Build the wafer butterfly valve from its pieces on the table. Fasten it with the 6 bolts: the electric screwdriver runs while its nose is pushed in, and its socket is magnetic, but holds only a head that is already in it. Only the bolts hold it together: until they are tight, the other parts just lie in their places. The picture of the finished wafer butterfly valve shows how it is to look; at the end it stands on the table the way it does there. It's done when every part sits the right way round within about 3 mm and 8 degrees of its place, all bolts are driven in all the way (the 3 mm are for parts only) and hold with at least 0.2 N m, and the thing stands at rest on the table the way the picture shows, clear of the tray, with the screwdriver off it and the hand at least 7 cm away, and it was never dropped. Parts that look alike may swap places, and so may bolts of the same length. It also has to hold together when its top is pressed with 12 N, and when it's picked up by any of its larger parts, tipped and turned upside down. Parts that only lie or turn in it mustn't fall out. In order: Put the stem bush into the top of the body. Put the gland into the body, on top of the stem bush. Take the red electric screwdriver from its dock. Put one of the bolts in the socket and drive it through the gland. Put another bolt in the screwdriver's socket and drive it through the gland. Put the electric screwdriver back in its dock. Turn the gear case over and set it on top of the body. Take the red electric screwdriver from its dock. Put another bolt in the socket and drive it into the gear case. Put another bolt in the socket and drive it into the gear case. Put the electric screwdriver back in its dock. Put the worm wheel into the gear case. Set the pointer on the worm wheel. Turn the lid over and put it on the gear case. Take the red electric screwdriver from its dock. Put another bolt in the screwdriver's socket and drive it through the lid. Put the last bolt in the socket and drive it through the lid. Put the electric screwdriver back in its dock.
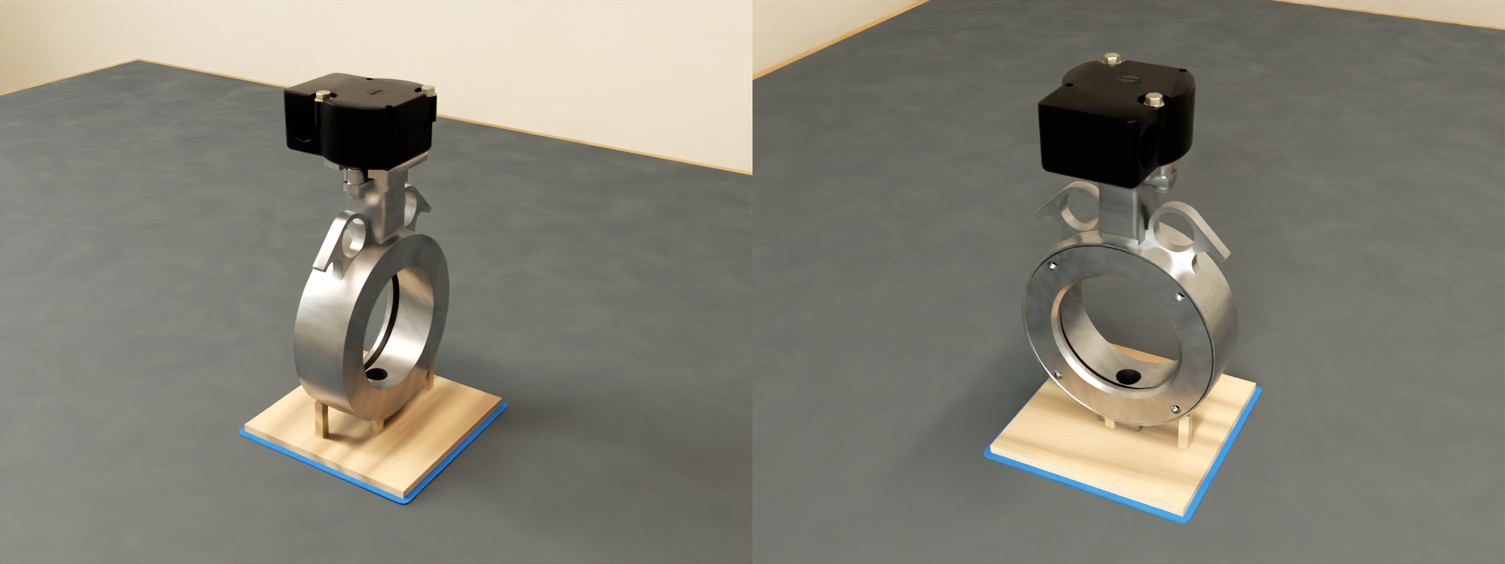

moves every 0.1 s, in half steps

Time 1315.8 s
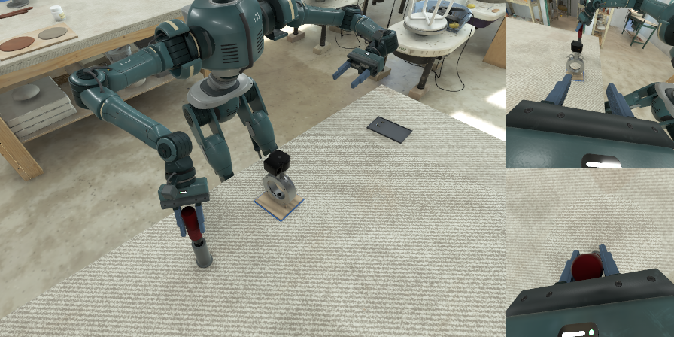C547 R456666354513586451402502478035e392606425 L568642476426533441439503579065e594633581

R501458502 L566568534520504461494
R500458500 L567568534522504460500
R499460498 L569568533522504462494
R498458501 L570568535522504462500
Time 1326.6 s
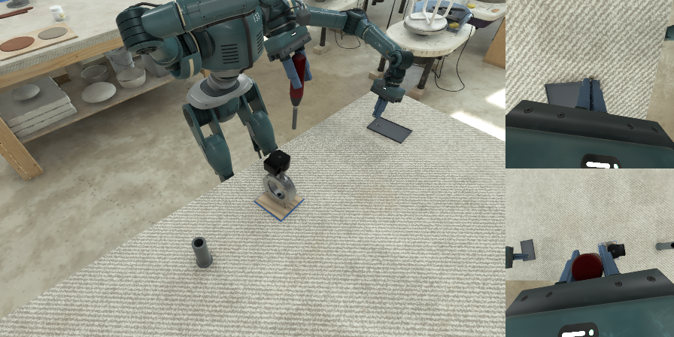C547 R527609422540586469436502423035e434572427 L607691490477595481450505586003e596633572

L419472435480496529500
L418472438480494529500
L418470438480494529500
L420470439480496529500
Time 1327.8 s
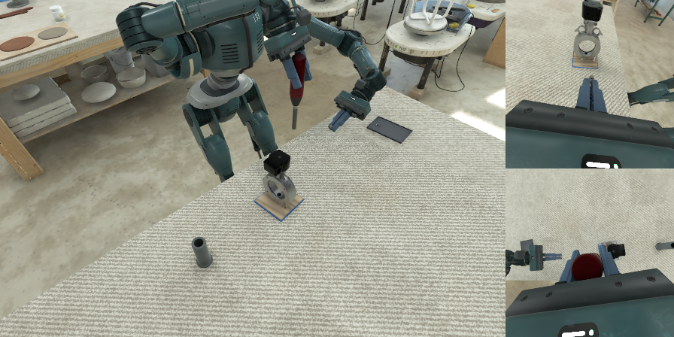C547 R527609422540586469436502423035e434572427 L554669450430545444439503579003e591649556

L421468441481498530500
L424466442481498530500
L429466444484498527500
L434470444486498522500
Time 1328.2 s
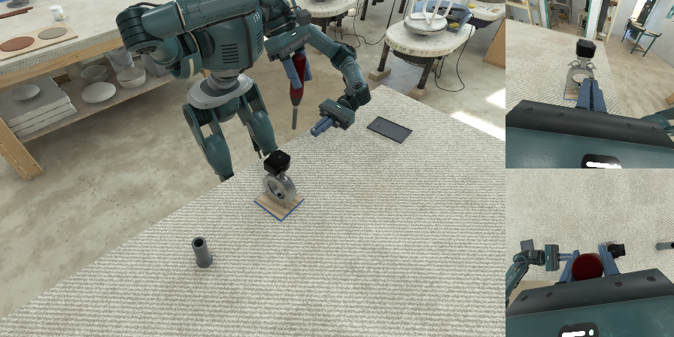C547 R527609422540586469436502423035e434572427 L537661437423520439438500578003e584658545

L437474447491498515500
L440474452495500509500
L451478465
L467486475
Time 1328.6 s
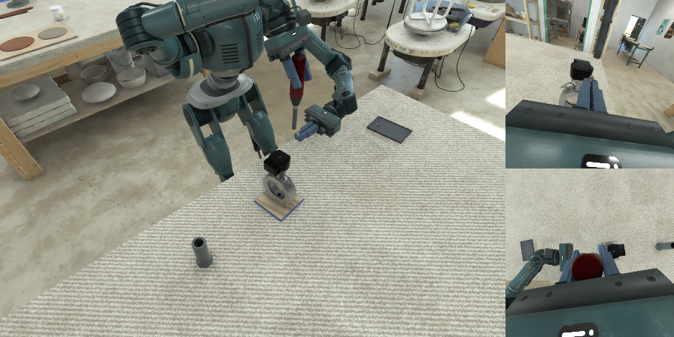C547 R527609422540586469436502423035e434572427 L524656426422511438438498578003e578661534

L484490488
hold
hold
hold
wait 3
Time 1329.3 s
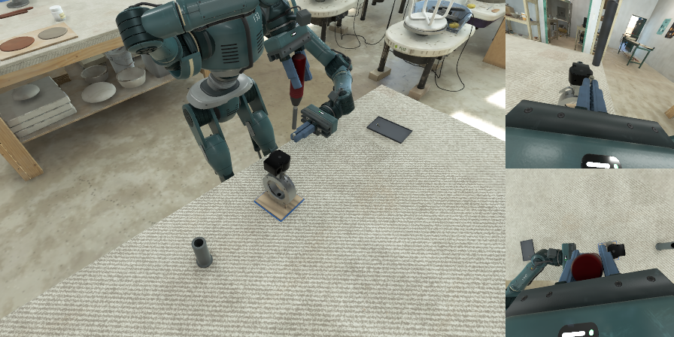C547 R527609422540586469436502423035e434572427 L522655425422511438438498578003e577660532

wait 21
R500502500
R503512501
R503516501
R500516500
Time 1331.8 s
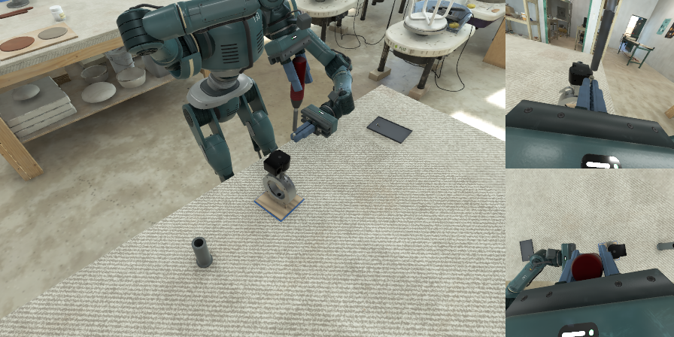C547 R527611422540586469436502423035e434573427 L522655425422511438438498578003e577660532

R498514501
R498510501
R498506501
R499506503
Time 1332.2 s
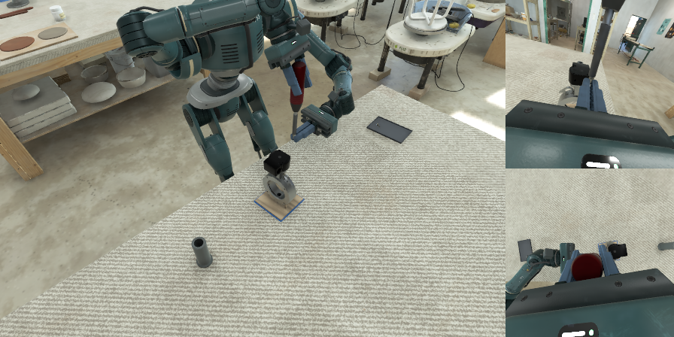C547 R527614422540586469436502423035e434574426 L522655425422511438438498578003e577660532

R501504502
R500504500
hold
R500502500
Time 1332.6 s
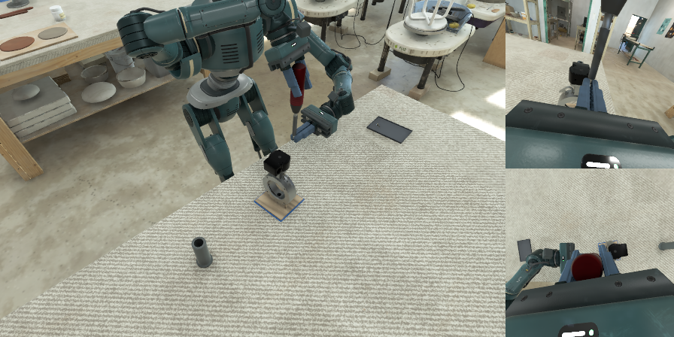C547 R527615422540586469436502423035e434574426 L522655425422512438438498578003e577660532

hold
R500502500
R500504500
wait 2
R500504500
hold
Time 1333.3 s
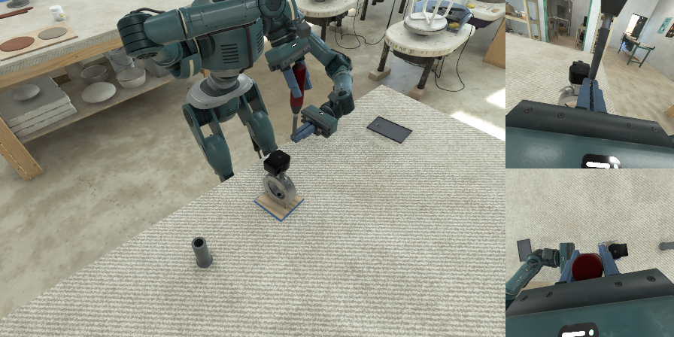C547 R527615422540586469436502423035e434574426 L522655425422512438438498578003e577660532

R500506500
hold
R500506500
R500506500
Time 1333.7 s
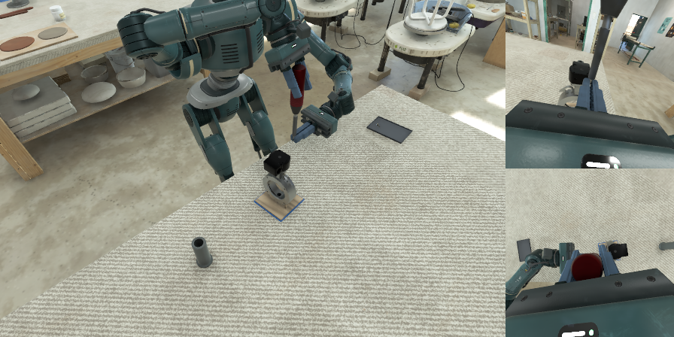C547 R527616422540586469436502423035e434574426 L522655425422512438438498578003e577660532

R500508500
R500506500
R500500500
R500498500
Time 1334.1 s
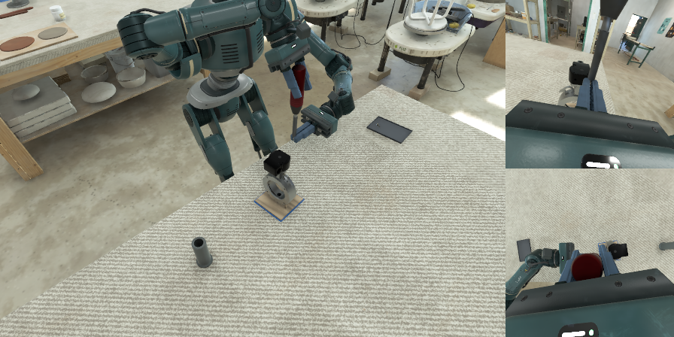C547 R527615422540586469436502423035e434574426 L522655425422512438438498578003e577660532

hold
hold
hold
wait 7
R501500502 L500498500498500501514
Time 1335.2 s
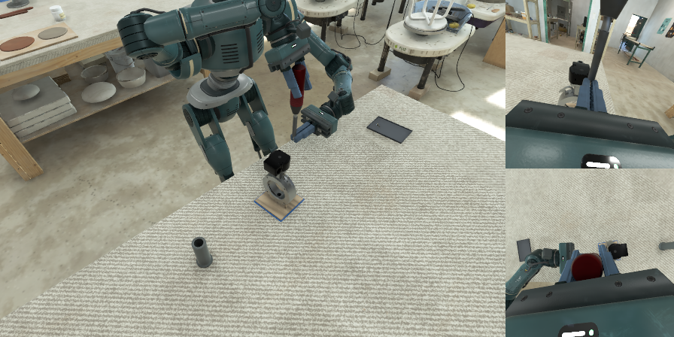C547 R527615422540586469436502423035e434574426 L522655425422512438438498578003e577660532

R501498502 L500498500498500501513
R499498503 L500498500
hold
hold
hold
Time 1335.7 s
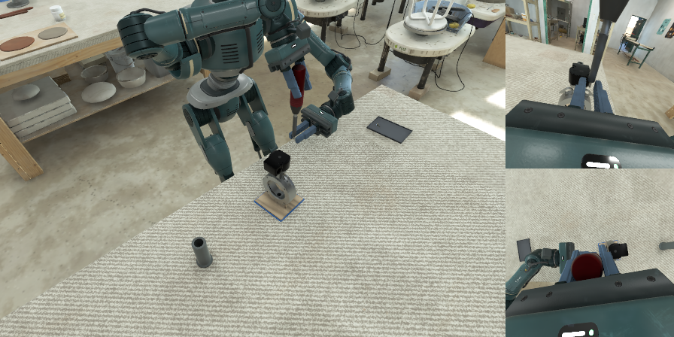C547 R527616423540586469436502423035e434574426 L522654425422511438438499578016e577660532

hold
R500496500
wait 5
R500494500 L500502500502500499500
R499488498 L500506500505500496500
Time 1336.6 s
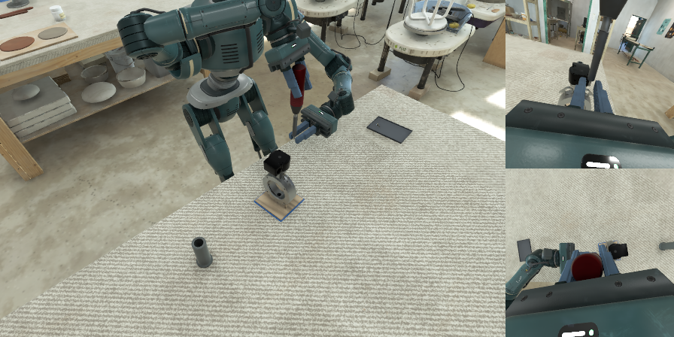C547 R527615422540586469436502423035e434574426 L522655425422511438438498578016e577660532

R493484490 L500508500506498493500
R487486480 L500508500506498493500
R479492463499500498500e474504496 L500510500506500493500
R472500447 L501510502504502494500
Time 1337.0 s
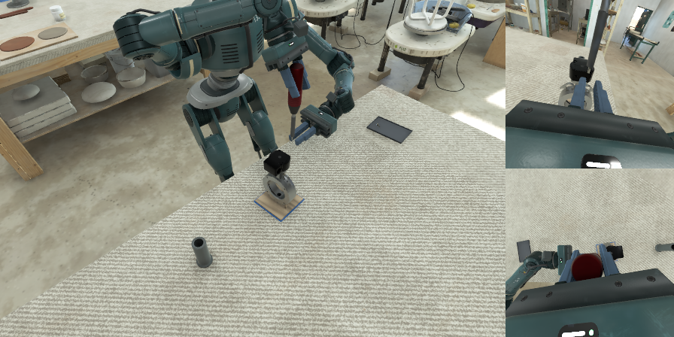C547 R525613418540586469436502423035e431575425 L522657425423518438437498578016e579657532

R469504439 L500506500504500494500
R468506438 L500504500
R471508445 L500502500
R474512457
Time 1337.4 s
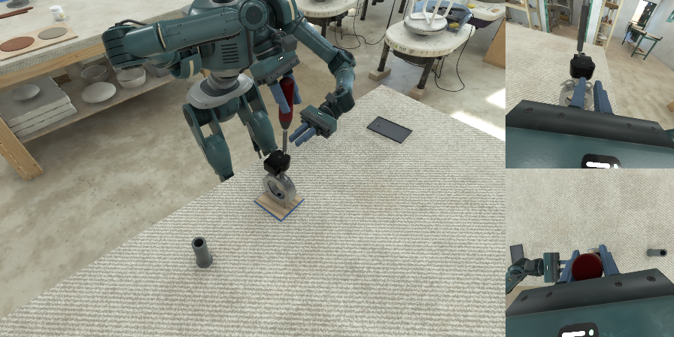C547 R518615404541586469436502423035e424580423 L522658425424521439437499578016e580656532

R483512472
R492510486
R496506495
R498502501
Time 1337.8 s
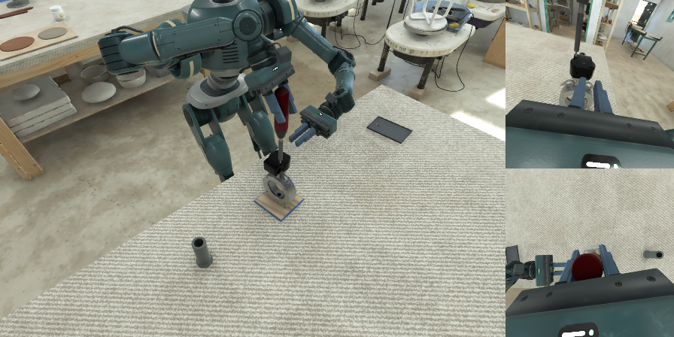C547 R515617400541586469436502423035e421582422 L522658425424521439437499578016e580656532

hold
hold
hold
hold
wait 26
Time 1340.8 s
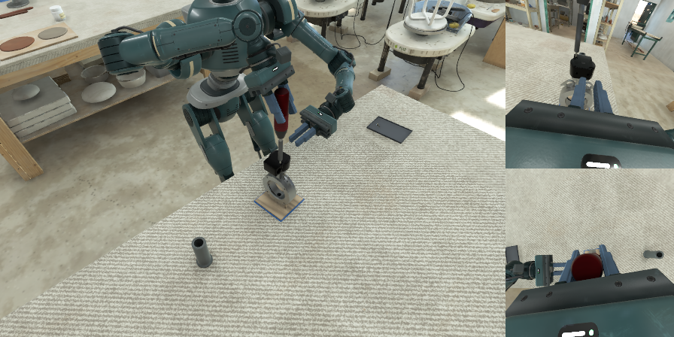C547 R515617400541586469436502423035e421582422 L522658425424521439437499578016e580656532

hold
hold
R500500500
R504502498
R504504498
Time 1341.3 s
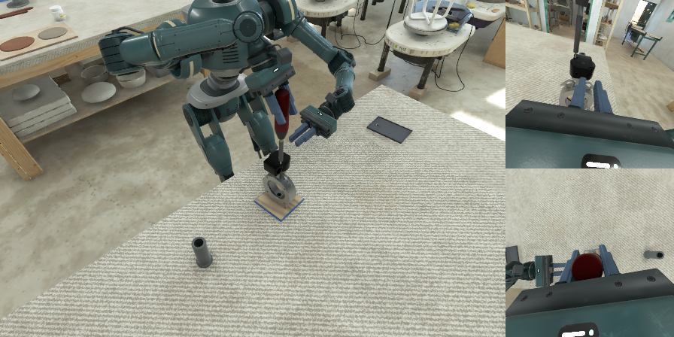C547 R516618400541586469436502423035e422582422 L522658425424521439437499578016e580656532

R503506501
R499506503
R499506503
R500506500
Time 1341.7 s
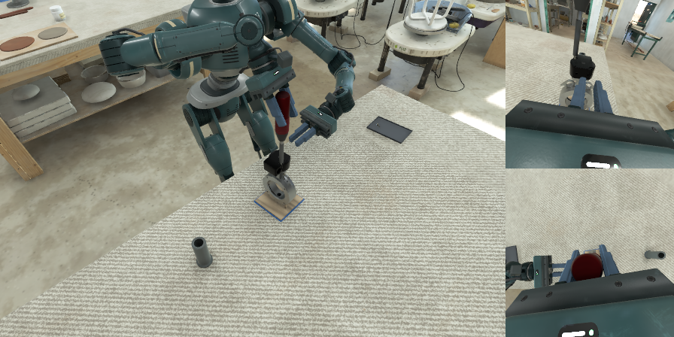C547 R516620400541586469436502423035e422583421 L522658425424521439437499578016e580656532

R500506500
R498504501
R498504501
R500504500e499496503
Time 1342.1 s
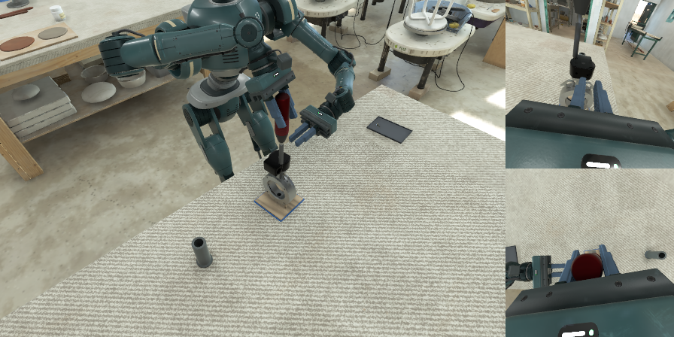C547 R516621400541586468436502423035e421583421 L522658425424521439437499578016e580656532

hold
hold
R500504500
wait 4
R500506500
R500510500
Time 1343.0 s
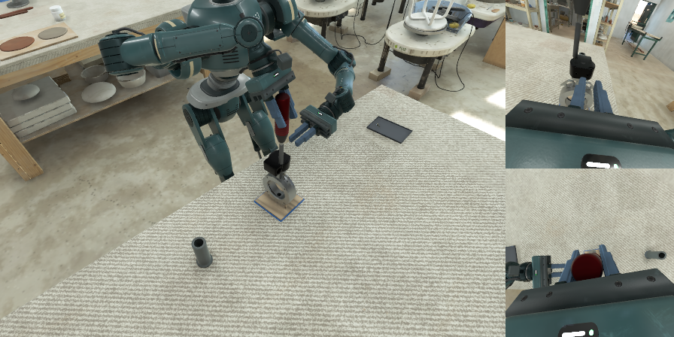C547 R516621400541586468436502423035e421583422 L522658425424521439437499578016e580656532

R500512500
R500512500
R502514499
hold
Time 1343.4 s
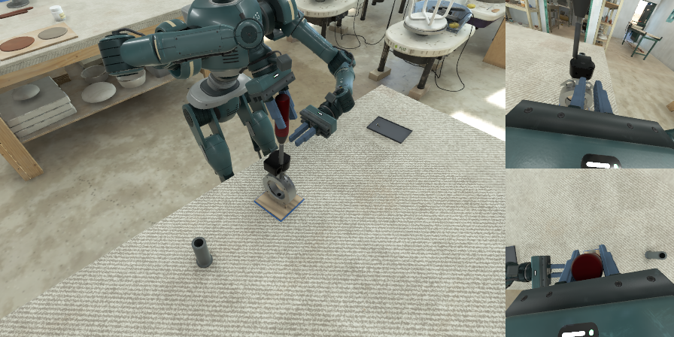C547 R516622400541586468436502423035e421583421 L522658425424521439437499578016e580656532

R500512500
R500514500
hold
R500516500
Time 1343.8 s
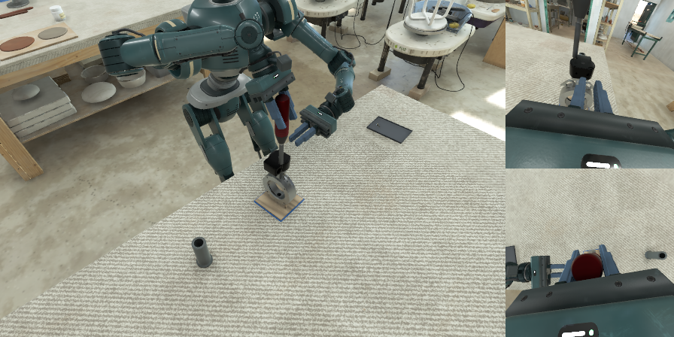C547 R516622400541585468436502423035e421583421 L522658425424521439437499578016e580656532

hold
R501518497
hold
hold
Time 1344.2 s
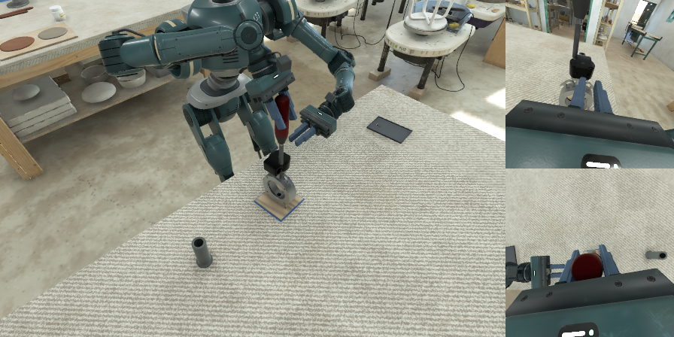C547 R516622400541585468436502423035e421583421 L522658425424521439437499578016e580656532

R502518499
hold
R502518499
hold
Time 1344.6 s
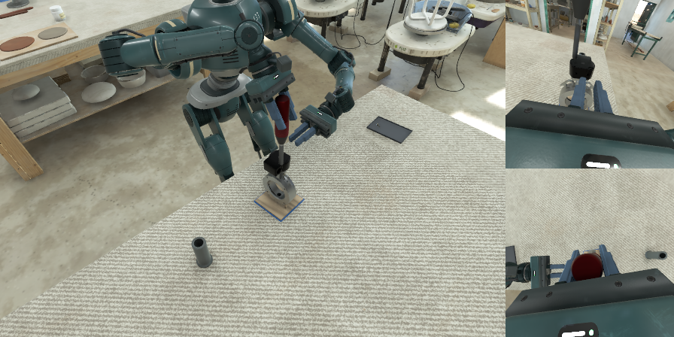C547 R516622400541585468436502423035e421583421 L522658425424521439437499578016e580656532

R501518497
R501520497
hold
hold
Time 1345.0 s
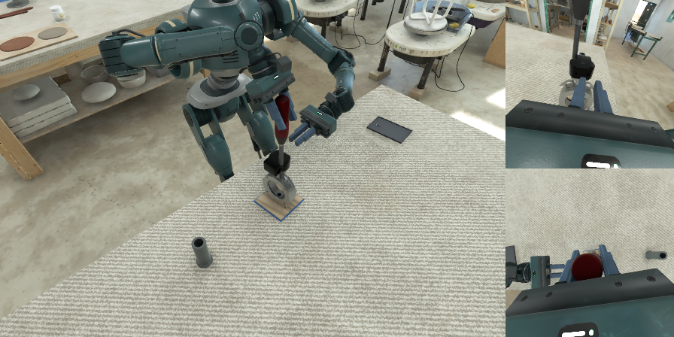C547 R516623400541586468436502423035e421584421 L522658425424521439437499578016e580656532

R501520497
hold
R501520497
hold
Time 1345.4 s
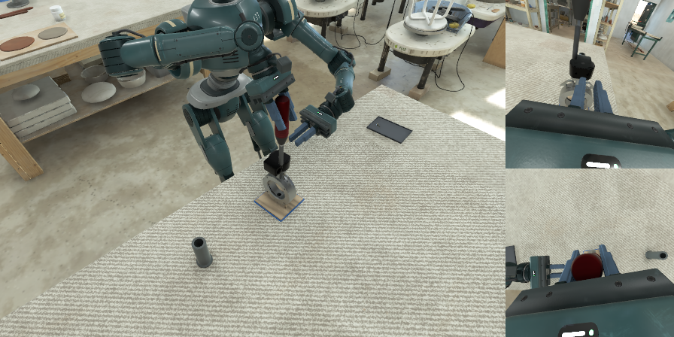C547 R516623400541586468436502423035e421584421 L522658425424521439437499578016e580656532

hold
hold
hold
hold
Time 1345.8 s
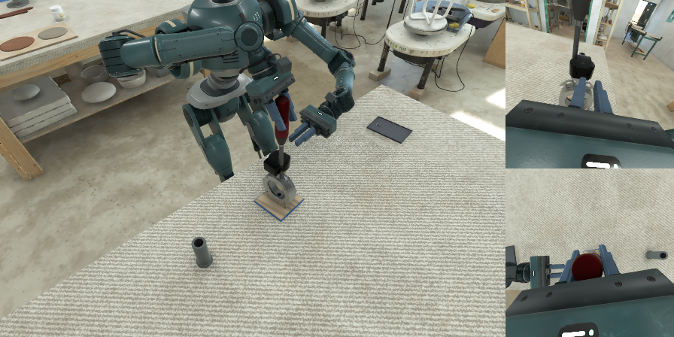C547 R516623400541586468436502423035e421584421 L522658425424521439437499578016e580656532

hold
hold
hold
hold
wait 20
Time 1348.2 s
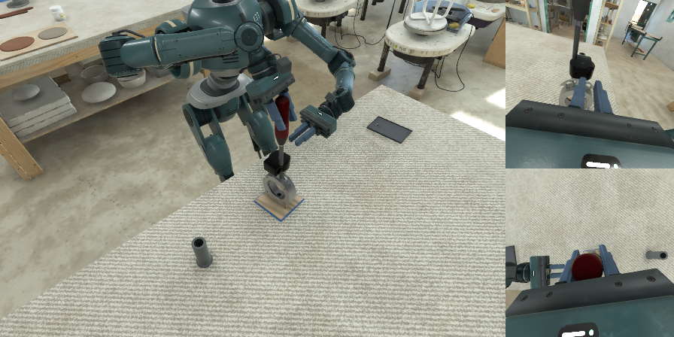C547 R516623400541586468436502423035e421584421 L522658425424521439437499578016e580656532

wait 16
R500516500 L503500503
R499510498 L510500507
R501498497 L524502515500502496500
R502484499 L538504527499504487500
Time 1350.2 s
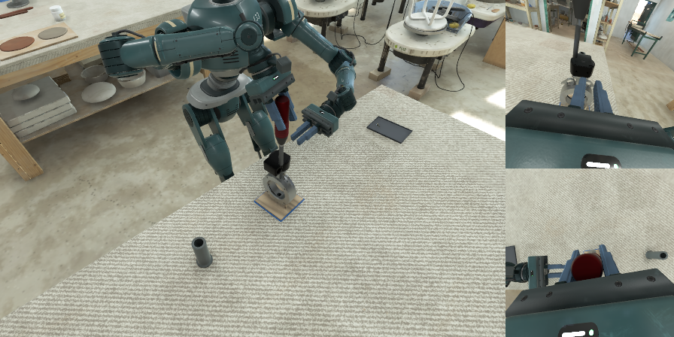C547 R516622400541586469436502423035e421584421 L525658427424522439437500578016e581656534

R505474507 L552512538497506477500e529476535
R508460518 L561524549493510464500
R516458537 L567530558491514456500
R528464553 L572534558492516453500
